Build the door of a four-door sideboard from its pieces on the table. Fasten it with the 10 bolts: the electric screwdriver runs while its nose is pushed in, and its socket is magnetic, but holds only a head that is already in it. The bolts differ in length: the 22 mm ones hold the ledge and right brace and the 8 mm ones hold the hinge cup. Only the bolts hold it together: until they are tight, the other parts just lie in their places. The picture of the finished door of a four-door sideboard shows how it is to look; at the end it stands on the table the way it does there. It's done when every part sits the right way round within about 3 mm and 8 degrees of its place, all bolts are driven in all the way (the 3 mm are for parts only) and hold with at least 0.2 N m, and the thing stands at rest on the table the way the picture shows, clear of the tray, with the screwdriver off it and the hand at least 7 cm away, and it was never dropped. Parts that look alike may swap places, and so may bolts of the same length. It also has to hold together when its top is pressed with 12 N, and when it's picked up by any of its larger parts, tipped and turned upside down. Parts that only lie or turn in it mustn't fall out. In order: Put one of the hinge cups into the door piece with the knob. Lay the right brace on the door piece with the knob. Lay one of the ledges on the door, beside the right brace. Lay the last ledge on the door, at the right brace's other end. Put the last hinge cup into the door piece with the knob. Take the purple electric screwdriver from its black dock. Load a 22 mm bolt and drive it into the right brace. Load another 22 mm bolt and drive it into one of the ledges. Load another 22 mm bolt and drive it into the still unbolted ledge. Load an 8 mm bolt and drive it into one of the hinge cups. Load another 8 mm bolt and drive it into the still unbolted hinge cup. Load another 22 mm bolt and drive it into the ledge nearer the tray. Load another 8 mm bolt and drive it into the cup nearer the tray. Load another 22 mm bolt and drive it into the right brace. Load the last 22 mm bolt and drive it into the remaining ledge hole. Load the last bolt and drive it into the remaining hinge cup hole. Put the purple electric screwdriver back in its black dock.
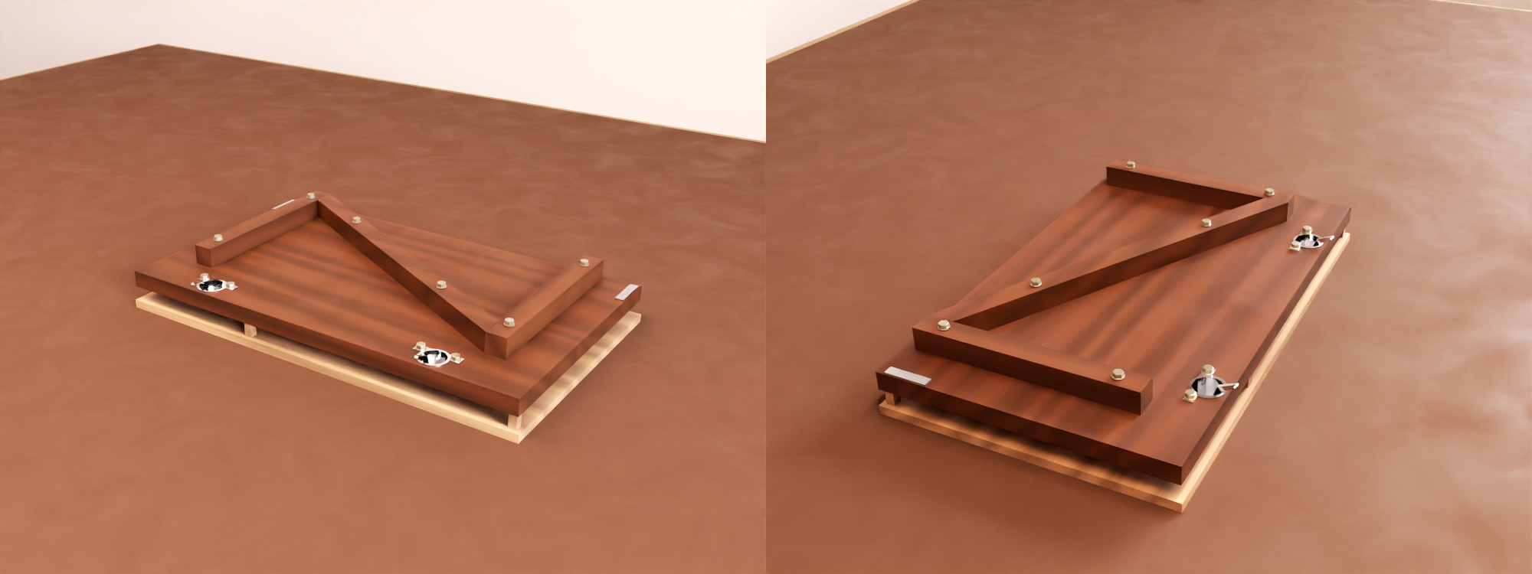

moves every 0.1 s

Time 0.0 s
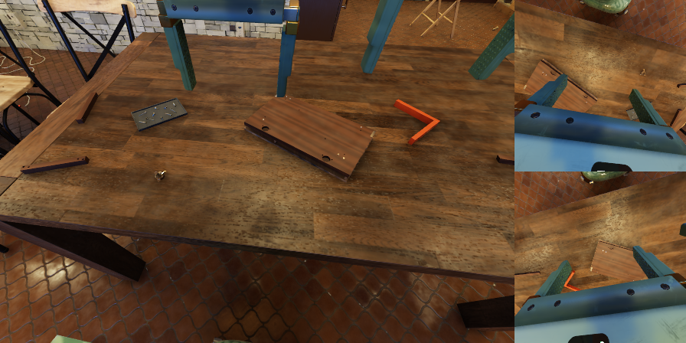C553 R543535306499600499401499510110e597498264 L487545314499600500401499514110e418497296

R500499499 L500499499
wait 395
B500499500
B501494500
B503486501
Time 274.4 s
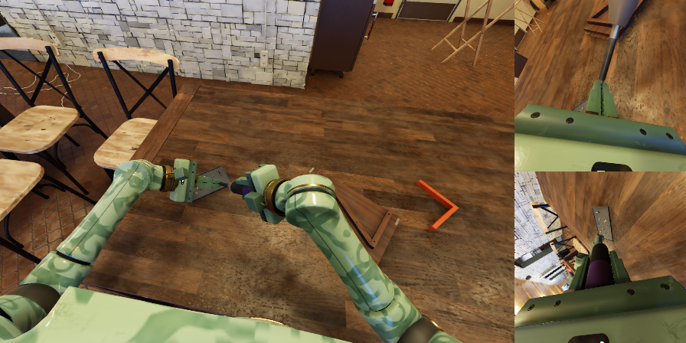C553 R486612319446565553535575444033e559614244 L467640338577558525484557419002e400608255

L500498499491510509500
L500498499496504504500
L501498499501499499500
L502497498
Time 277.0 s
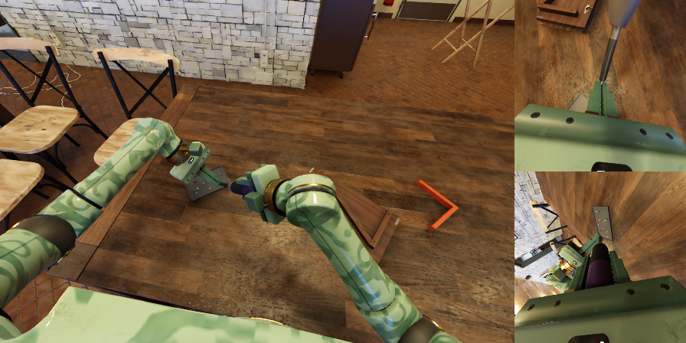C553 R486612319445565553535575443033e560614244 L466639337562578487448528419002e400597279

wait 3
L501499500500500500500
L499500501499501500500
L499500501497503502500
L500499500495506505500
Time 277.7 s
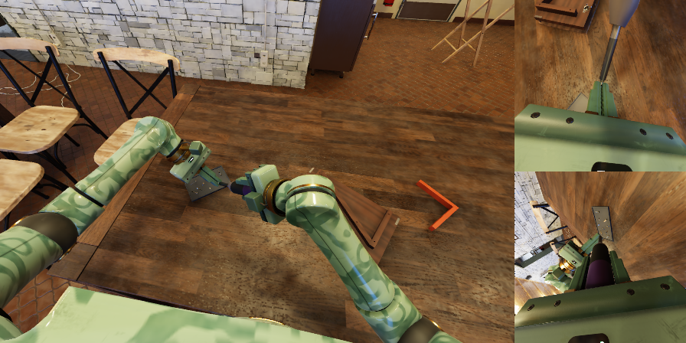C553 R486612320445565553534575444033e560615244 L466640338560578485446526420002e401596281

L500499499493509508500
L500499499491511509500
L500499499490511510500
L500499500490512510500
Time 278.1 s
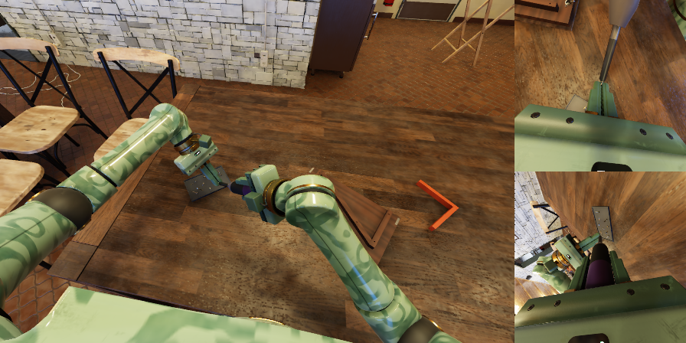C553 R486612320445565553534575444033e559615244 L465639337546582466432508427002e407590291

L500498500494508507500
L500498499499502502500
L500498498502498499500
L501497498
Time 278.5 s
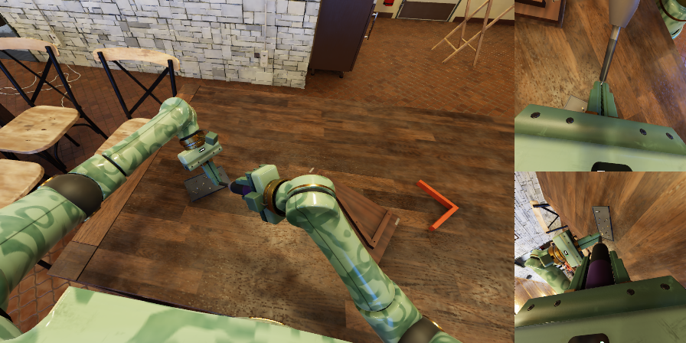C553 R486612320445565553534575444033e560615244 L465639337540583460428501430002e410588295

hold
hold
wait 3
L501498499
hold
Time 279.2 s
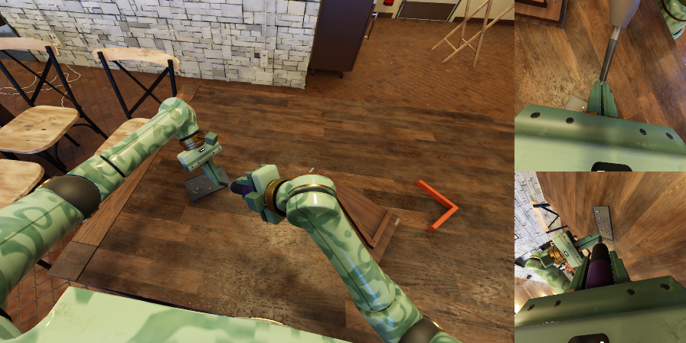C553 R486612319445565553534575444033e560615244 L465639337540583461428501430002e410588295

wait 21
L501499499500500499518
hold
R501500500 L500498499
R503496499 L498497501
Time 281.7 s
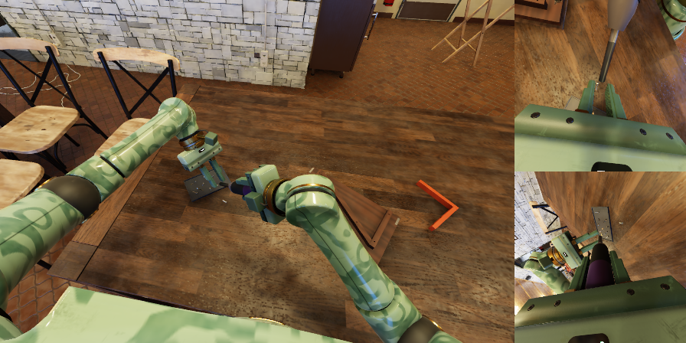C553 R486612320446565553535575443033e560614244 L465639337540583461428502430020e410588295

R507492498499500499500 L497496503500499501500
R514488500498500497500 L495496506501499503500
R521484503496500495500e501495515 L493501510504497506490
R528481507493500493500 L492511514507495511500
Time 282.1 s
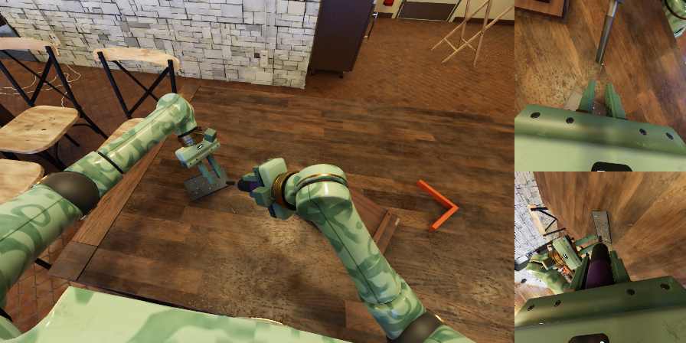C553 R492608320449569550538571441033e561613247 L463638340537586464430500428009e409586296

R533480511491500492500 L491522517510492516500e508506499
R537482515490500490500 L490531521513490519500
R540486517490500489500 L490535521515489520500
R543491518490500489500 L491534519515490519500
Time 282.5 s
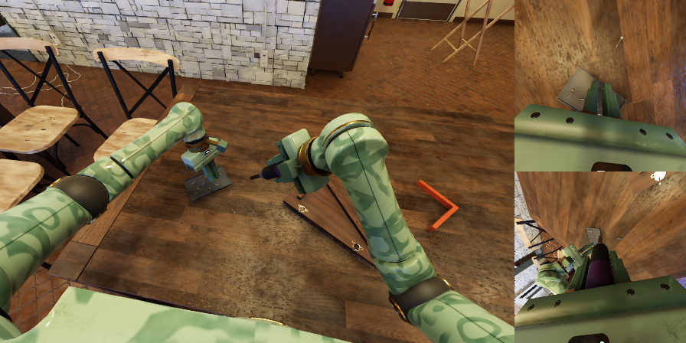C553 R507601326459583539547556432033e565605261 L458650348517597483441496419009e414589295

R546494518489500489500 L492528515513491515500
R548496519489500489500 L495519511510494510500
R548497519489500489500 L497511506507497506500
R547498519489500489500e532464520
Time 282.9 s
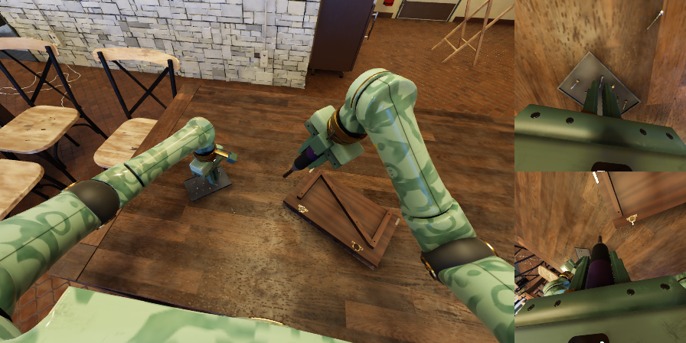C553 R527601334474594524555535424033e578592273 L455659354501600498449499414009e417591294

R546500518490500488500e531461518 L499501500501499501500
R546505517490501488500
R543510516490501489500
R538514514491500491500e507480509 L500499499
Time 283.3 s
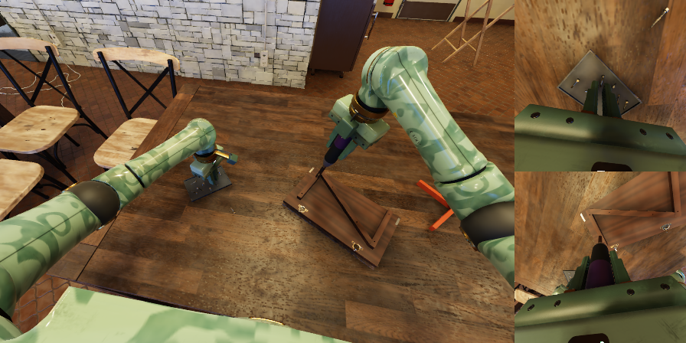C553 R547604342491599508559512420033e587579279 L455659354500600499450499413009e417592294

R532514512492500492500
R523510508495500494500
R512505503498500496500
R504501500
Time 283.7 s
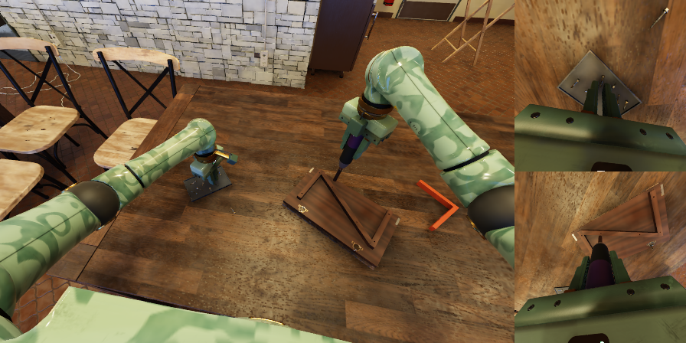C553 R557609346500600499559500420033e587574281 L455659354500600499450499413009e417592294

hold
hold
hold
hold
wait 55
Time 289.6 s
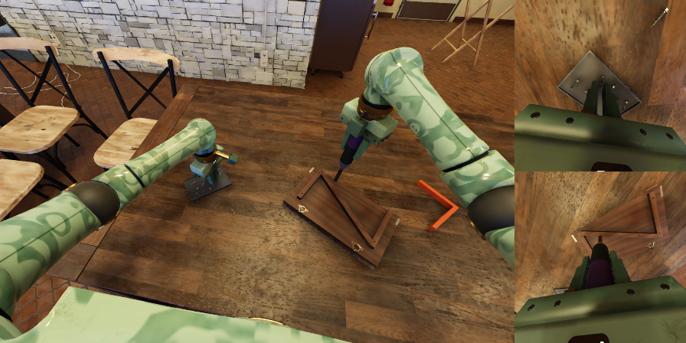C553 R557609346500600500559500420033e587575281 L455659354500600499450499413009e417592294

R500500500
R501501499
R501502499
R501502499
